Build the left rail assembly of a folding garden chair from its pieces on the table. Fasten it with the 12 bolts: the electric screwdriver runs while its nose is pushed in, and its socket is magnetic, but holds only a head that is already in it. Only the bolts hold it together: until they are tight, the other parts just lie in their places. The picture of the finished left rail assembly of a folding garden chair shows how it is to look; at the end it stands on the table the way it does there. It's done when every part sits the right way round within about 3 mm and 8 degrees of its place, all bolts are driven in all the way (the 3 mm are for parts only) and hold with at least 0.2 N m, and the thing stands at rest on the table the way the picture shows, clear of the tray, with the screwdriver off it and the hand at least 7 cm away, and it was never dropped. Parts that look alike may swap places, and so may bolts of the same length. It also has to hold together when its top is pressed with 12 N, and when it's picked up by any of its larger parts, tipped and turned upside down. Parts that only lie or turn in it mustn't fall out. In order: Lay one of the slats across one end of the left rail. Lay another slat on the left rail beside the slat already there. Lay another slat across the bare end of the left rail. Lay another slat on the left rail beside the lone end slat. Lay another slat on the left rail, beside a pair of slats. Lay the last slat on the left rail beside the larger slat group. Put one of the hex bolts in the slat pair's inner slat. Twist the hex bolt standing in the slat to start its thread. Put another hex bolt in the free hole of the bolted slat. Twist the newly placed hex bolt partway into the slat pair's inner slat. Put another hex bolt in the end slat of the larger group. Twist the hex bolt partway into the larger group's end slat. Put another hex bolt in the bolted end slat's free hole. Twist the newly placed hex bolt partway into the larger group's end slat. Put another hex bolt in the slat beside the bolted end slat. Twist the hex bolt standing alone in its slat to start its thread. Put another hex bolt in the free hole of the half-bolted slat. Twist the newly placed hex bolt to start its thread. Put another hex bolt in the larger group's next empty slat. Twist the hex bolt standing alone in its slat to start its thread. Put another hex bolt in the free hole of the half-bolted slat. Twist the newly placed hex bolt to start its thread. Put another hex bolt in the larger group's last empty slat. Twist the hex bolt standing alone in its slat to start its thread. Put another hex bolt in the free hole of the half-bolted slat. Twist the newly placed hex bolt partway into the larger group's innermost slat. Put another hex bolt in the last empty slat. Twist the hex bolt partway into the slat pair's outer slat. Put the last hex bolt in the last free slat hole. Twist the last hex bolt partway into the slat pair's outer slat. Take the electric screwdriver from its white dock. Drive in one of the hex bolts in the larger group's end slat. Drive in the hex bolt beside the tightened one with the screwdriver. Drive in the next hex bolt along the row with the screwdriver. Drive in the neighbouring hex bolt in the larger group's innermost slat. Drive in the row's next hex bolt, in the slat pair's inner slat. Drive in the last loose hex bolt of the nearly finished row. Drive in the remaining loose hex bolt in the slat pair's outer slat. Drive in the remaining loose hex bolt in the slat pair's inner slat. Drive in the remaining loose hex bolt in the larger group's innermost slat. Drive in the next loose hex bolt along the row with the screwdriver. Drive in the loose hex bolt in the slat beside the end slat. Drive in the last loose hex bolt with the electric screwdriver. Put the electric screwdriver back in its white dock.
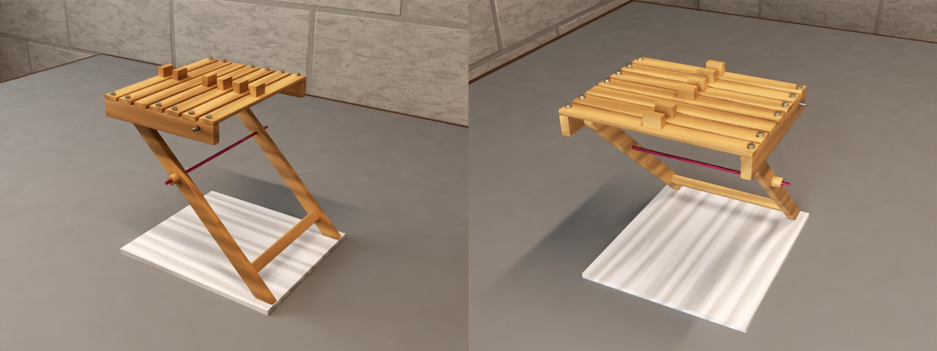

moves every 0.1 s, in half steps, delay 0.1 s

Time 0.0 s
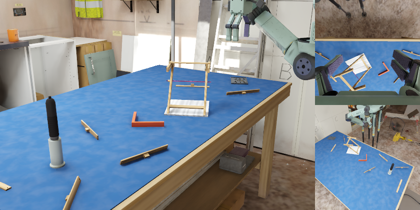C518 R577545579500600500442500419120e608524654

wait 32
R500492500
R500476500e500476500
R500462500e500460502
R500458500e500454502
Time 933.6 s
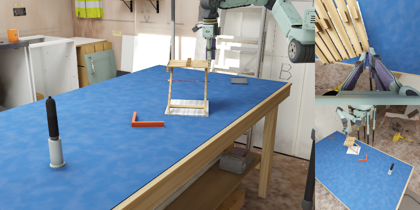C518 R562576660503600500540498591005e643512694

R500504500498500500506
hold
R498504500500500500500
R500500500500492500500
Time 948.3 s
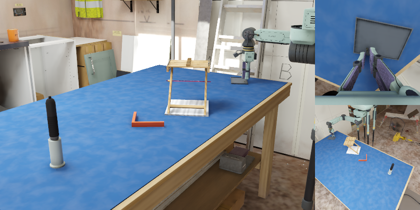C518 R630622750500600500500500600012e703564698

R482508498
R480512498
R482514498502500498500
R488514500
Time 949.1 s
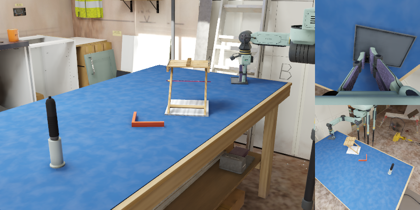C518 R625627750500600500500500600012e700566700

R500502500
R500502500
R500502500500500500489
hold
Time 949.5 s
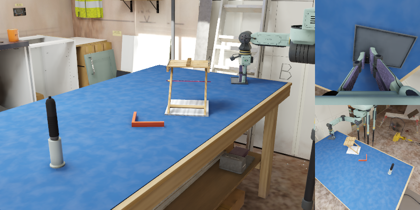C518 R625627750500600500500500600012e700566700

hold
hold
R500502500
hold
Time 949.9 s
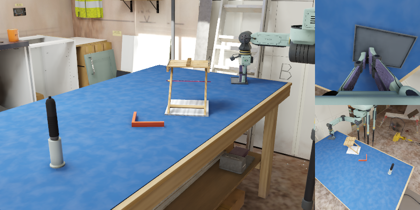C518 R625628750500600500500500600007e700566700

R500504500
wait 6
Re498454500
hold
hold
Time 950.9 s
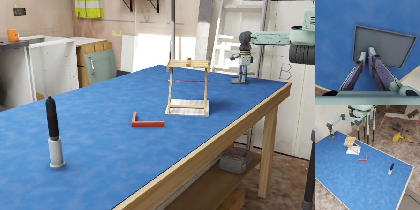C518 R625628750500600500500500600007e700563700

R500506500
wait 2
R500502500
R500498500
R498490498
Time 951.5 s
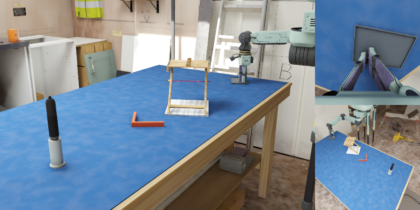C518 R625628750500600500500500600006e700560700

R494478492
R482470480
R470464470498502500500
R452458454
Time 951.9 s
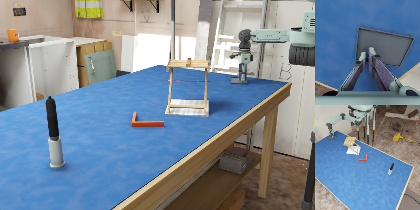C518 R623623747500600500500500600006e699557700

R440454444498502500500
R432450440500502498500
R432452438
R430452436500502500500
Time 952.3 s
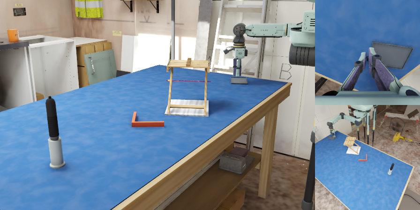C518 R610613736501600500502500600006e692551702

R426452432498504502500
R426452432
R430454436498502500500
R430450436500502500500
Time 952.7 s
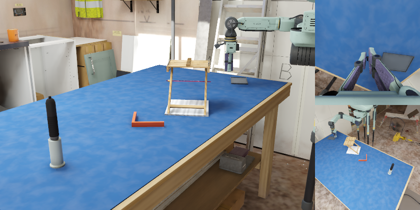C518 R597604724501600499504501600006e684546704

R432450438500504500500
R430446438
R430446438
R432448436498502500500
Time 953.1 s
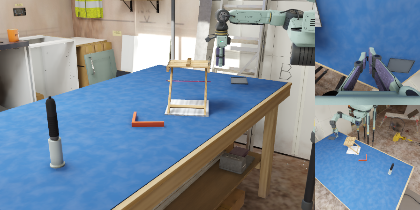C518 R580592709501600500506500600006e667537705

R436452438500504500500
R434452436
R430450432500502502500
R426450432
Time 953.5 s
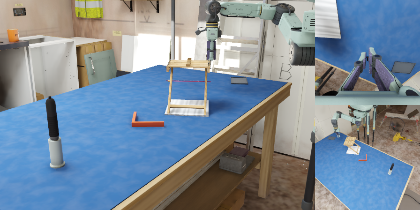C518 R566581696501600500508500600006e652530703

R424452432500504500500
R428460430e412498484
R432470430500502502500e414514486
R428484432500502502500
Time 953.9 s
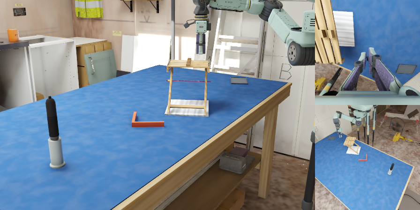C518 R552572683501600500510500600006e638527700

R424492432500504500500
R422496428
R424500426500502502500
R432502434500502502500
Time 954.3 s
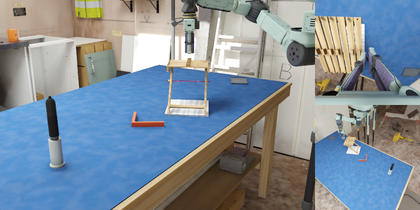C518 R534570666502600499512500599006e616527691

R444504448500502502500
R460502464500502502500
R476502478
R488500488
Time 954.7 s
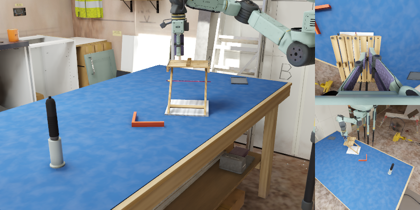C518 R524570657501600500513500599006e607527686

hold
hold
hold
hold
hold
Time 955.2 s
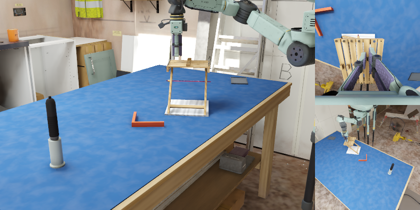C518 R523570655501600500513500599006e606527685

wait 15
R500502502
R498506502500502500500
R500512504
R502516506500502500500
R504520510500502500500
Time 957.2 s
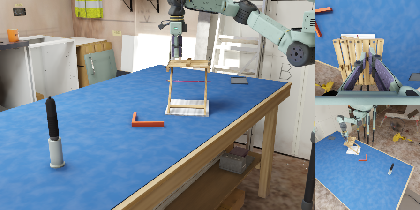C518 R523572656501600500514500599006e606528685

R502522510500502500500
R502518506500502500500
R502514502
R500510500
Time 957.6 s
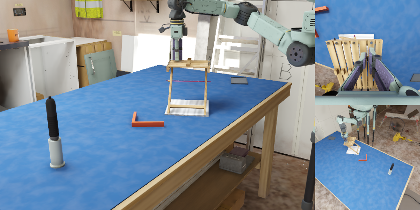C518 R523576657501600500516500599006e607530687

hold
hold
R500500500500500500514
R500500500500500500506
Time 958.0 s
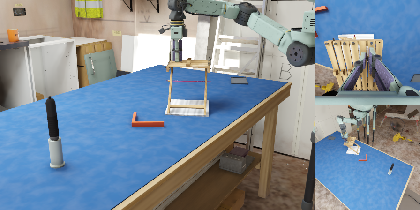C518 R523577657501600500516500599008e607530687

hold
hold
R500502500
hold
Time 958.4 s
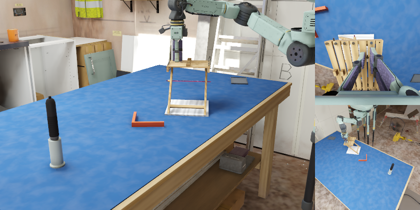C518 R523577657501600500516500599013e607530687

hold
hold
hold
hold
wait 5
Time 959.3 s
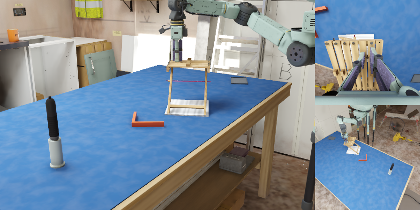C518 R523577657500600500516500599013e607530687

hold
hold
hold
hold
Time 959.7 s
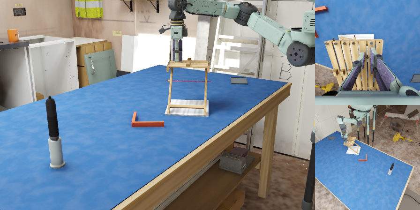C518 R523577657500600500516500599013e607530687

R500500498
R498498498
R498494498500498500500
R500492500500496500500
R502490500500486500500
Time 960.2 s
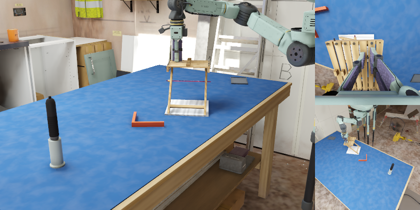C518 R523576657501600500515500599013e607530687

R502490502500472500500
R502494502500454500500
R504498504500438500500
R504500504500428500500
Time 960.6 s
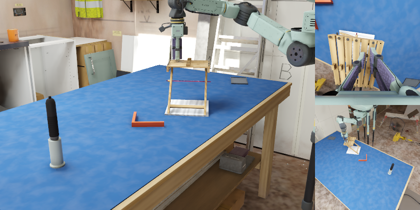C518 R523574658501600500489500599013e607531688

R504500502500422500500
R506502502500418500500
R506502502500418498500
R506500504502420500500
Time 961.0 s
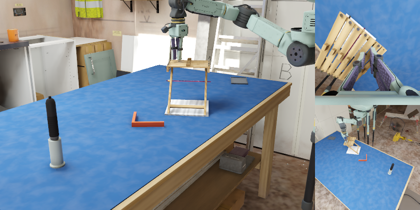C518 R524575658501600500443501582013e607534689

R504500504502422500500
R504500504500428500500
R502500502500438500500
R502500502500452500500
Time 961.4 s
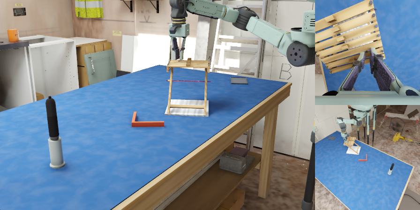C518 R525575659501600501408500539013e606536690

R502500500500468498500
R500500500500484498500
hold
hold
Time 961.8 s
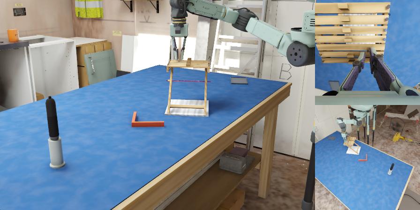C518 R526575659501600501401501514013e606538690

hold
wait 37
R500504500500500502500
R498506500
R498508502
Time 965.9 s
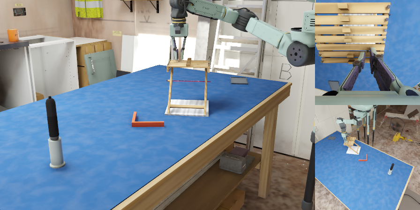C518 R525575659500600501401500514013e606538690

R500508502500498500500
R500508500
R500506500
R500504500
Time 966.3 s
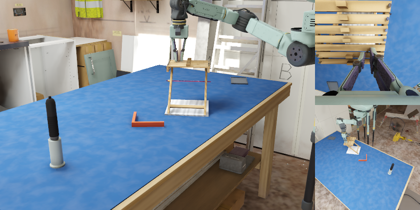C518 R525577659500600501401500513013e606539691

R500504500
R500504500
hold
hold
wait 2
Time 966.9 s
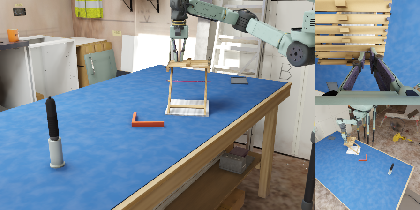C518 R525577659500600501401500513013e606539691

hold
hold
hold
R500504500500500500488
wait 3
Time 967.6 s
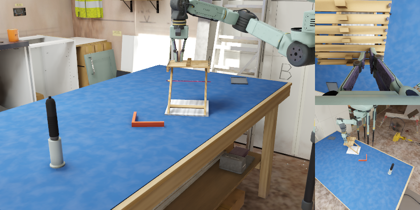C518 R525577659499600500401499513007e607539691

hold
hold
hold
hold
